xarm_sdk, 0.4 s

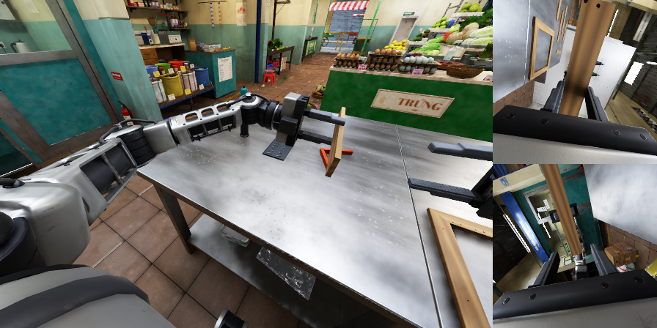R 434 -131 1009, 1 100 -9, -9 -9 -99, 58. L 498 16 1007, 0 -100 -6, 4 -6 100, 38. Base. Head 27 39. Camera 116 39 1185, 69 35 -63, 45 -89 0
right.set_servo_cartesian([433.6, -131.0, 1009.0, -95.1, 4.9, -0.9])
right.set_gripper_position(448)
left.set_servo_cartesian([498.2, 16.3, 1007.4, 93.5, 2.1, 0.1])
left.set_gripper_position(296)
base.move(0.0, 0.0, 0.0)
head.move(26.9, 39.2)

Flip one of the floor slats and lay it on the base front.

right.set_servo_cartesian([435.6, -82.3, 1014.2, -90.1, 0.1, -0.5])
left.set_servo_cartesian([496.8, 5.5, 1014.3, 89.8, 0.1, -0.2])
left.set_gripper_position(218)
